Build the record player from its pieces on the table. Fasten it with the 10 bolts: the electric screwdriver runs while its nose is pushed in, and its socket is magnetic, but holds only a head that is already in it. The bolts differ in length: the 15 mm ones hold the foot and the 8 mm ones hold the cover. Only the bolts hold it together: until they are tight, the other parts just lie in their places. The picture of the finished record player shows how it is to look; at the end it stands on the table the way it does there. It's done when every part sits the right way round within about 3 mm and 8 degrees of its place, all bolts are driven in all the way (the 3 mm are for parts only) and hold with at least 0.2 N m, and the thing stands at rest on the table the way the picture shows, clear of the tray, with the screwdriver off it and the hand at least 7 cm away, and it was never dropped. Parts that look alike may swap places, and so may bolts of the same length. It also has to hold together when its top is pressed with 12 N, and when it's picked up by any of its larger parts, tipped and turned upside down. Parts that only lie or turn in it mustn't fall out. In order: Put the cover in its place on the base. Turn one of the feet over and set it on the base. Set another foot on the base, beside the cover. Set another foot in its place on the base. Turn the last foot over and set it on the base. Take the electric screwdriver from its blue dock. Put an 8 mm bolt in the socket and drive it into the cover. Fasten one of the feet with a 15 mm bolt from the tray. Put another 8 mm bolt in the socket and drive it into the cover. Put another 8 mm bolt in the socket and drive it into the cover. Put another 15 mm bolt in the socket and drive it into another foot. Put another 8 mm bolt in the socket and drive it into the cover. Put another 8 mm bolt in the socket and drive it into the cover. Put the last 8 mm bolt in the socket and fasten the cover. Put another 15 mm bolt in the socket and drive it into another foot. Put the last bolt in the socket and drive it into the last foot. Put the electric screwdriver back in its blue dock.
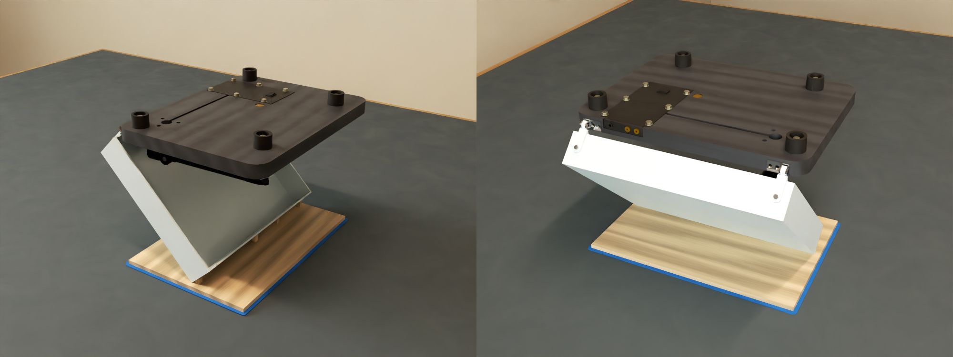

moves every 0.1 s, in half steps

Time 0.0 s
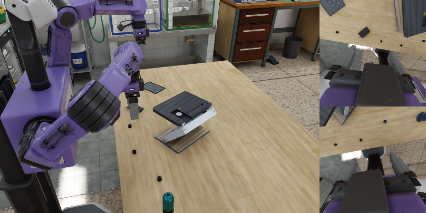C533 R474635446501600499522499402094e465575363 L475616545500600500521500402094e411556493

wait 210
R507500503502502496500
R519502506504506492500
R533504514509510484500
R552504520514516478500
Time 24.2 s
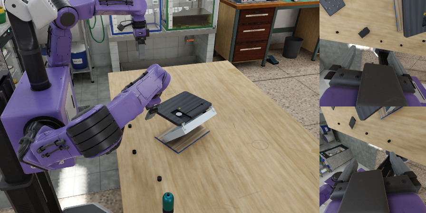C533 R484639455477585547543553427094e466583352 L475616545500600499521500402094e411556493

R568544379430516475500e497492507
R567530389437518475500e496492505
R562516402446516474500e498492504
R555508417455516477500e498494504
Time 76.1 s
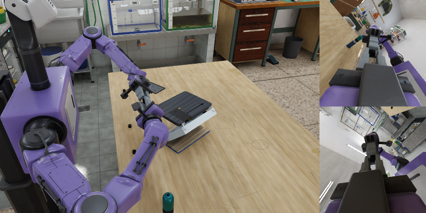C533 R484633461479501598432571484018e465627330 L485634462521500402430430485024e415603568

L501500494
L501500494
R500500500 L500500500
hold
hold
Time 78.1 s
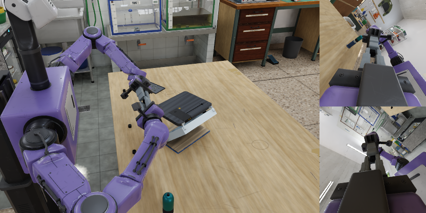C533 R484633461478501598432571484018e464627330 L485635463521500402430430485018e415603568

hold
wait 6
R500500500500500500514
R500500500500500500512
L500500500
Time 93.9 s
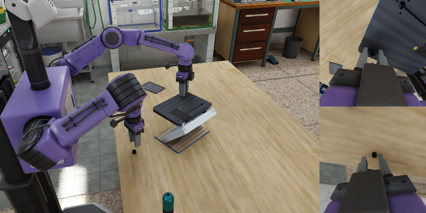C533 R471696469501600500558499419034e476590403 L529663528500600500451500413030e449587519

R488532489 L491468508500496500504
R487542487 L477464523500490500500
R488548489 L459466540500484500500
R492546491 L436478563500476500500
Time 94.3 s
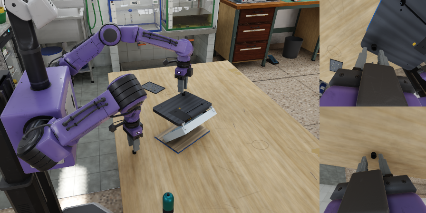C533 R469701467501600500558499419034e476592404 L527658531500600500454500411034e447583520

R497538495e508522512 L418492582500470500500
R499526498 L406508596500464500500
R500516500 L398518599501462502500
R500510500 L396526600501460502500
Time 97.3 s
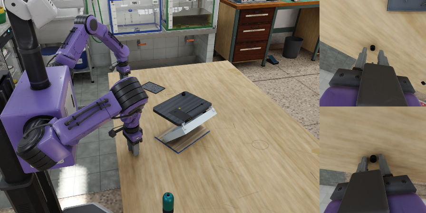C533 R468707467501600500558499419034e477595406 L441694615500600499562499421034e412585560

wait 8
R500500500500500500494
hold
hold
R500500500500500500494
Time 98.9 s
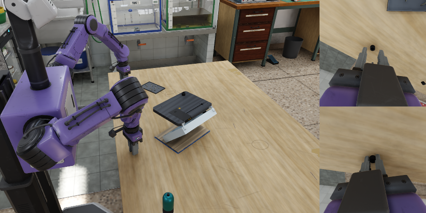C533 R468707467501600500558499419018e477595406 L441694615500600499562499421034e412585560

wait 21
R499496498
R499490498
R501478497
R504464499
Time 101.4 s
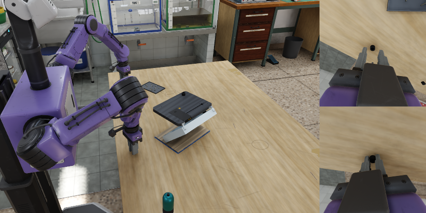C533 R468706467501600500558499419018e477594406 L441694615500600499562499421034e412585560

R512444499
R523426501500502500500e496470462
R538408503
R554396504500504500500
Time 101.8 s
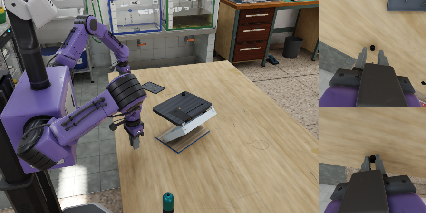C533 R471697467501600500558500418018e476589401 L441694615500600499562499421034e412585560

R567388505500506500500
R572384506e492472457
R576384509498506501500
R577386510498506501500
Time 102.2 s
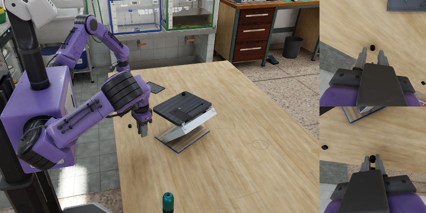C533 R481679468501600500555500417018e475585394 L441694615500600499562499421034e412585560

R583392511498508501500e493486486
R592400515500508500500
R604412514500510500500
R616428513500510500500e506516520
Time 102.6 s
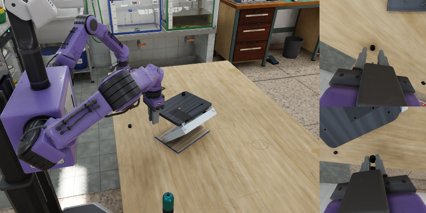C533 R495663470501600500552500414018e474583393 L441694615500600499562499421034e412585560

R620446513500510500500
R619464511500510500500
R608484509
R589500507501508497500
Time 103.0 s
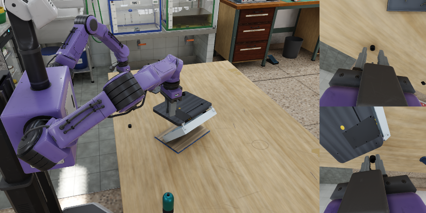C533 R513656472500600500547500412018e476587398 L441694615500600499562499421034e412585560

R565512507
R539516505e511528517
R518514502
R507510500
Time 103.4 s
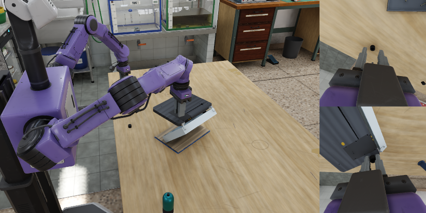C533 R521658472501600500545499411018e477592402 L441694615500600499562499421034e412585560

hold
hold
R500500500
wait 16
R499502498
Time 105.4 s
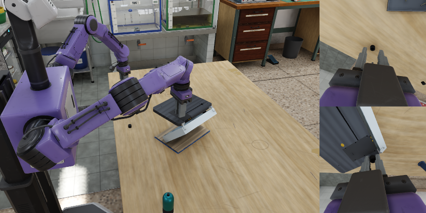C533 R521659472501600500545499411018e478592401 L441694615500600499562499421034e412585560

R496504498
R493508497
R489512495
R489518495
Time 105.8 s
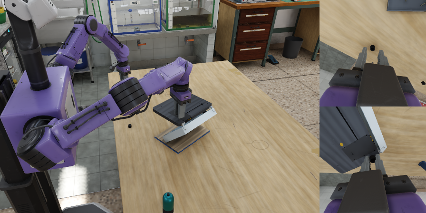C533 R520660472501600500545499411018e478592401 L441694615500600499562499421034e412585560

R488520493
R494518495
R495516496
R499512498
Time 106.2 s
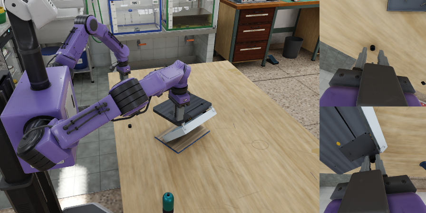C533 R519663471501600500545499411018e478592400 L441694615500600499562499421034e412585560

R500510500
R500506500
hold
hold
hold
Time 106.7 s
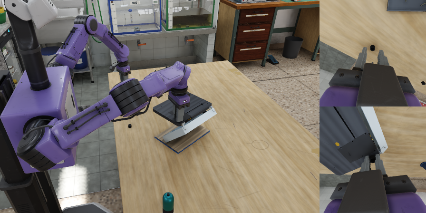C533 R519664471501600500545499411018e478593400 L441694615500600499562499421034e412585560

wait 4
R500502500
hold
R500506500
R502506499
R502506499
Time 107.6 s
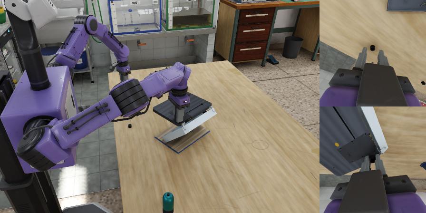C533 R519665471501600500545499411018e478593400 L441694615500600499562499421034e412585560

R500506500
R500506500
R499506498
R500500500
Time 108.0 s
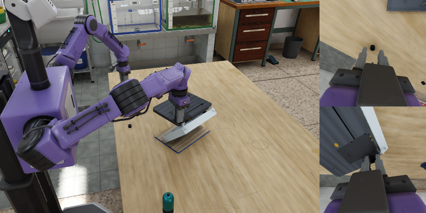C533 R519665471501600500545499411018e478593400 L441694615500600499562499421034e412585560

hold
hold
hold
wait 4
R499498498500500500515
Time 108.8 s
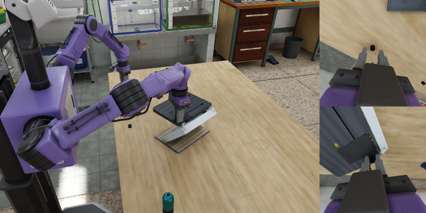C533 R519665471501600500545499411018e478593400 L441694615500600499562499421034e412585560

R499498498500500500512
hold
hold
R500500500
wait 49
R500494500 L498506497
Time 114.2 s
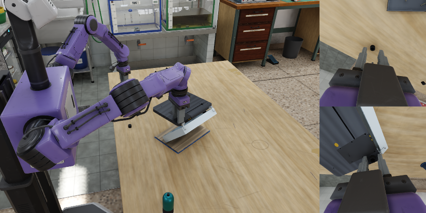C533 R519665471501600500545499411030e478593400 L441694615500600499562499421034e412585560

R499486498 L497514495
R496472491 L494528492
R494464480500502500500 L494538492
R488460455500504500500 L494544492
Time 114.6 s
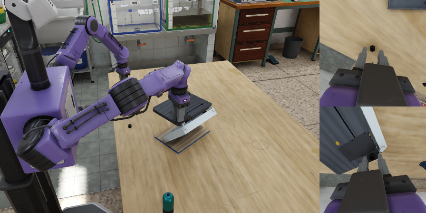C533 R519662470501600500545499411030e478591399 L440698614500600499562499421034e412586561

R484460431500506500500 L495544493
R476466400500508500500e486456401 L497540495
R471470379500510500500 L496532498
R466474366498512501500 L499522498
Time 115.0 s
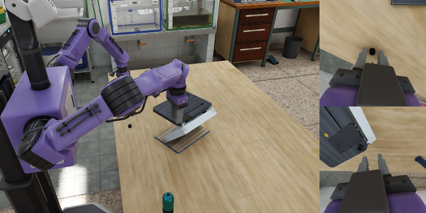C533 R516656458502600500542499409030e475584386 L440704613500600499562499421034e413590563

R465476359499512503500e466466366 L500512500
R465478359499512503500
R465480359499512503500
R464482358498512501500e447494369
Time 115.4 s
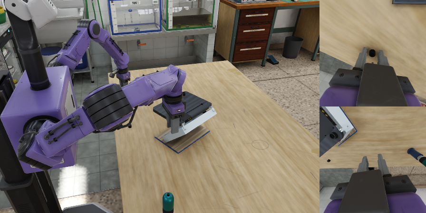C533 R511653437502600501536500407030e470579366 L440706613500600499562499421034e413591563

R464482358498512501500
R464482358498512501500
R463480361498512501500e429524379
R462480359498512501500
